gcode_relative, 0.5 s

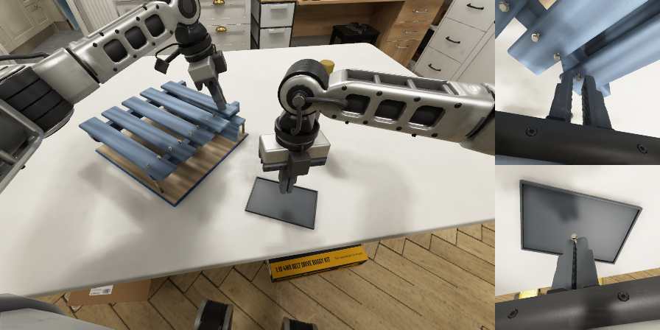R 379 -14 56, -9 -3 -100, 34 -94 -1, 2. L 566 171 113, 7 -27 -96, 97 26 -1, 12. Base. Head 11 49. Camera 117 15 413, 64 13 -75, 19 -98 0

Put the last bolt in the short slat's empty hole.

T1 G91 G1 X21.0 Y12.1 Z9.0 A4.3 B-10.5 C15.9 S0.8
T2 G91 G1 X-0.5 Y1.0 Z20.5
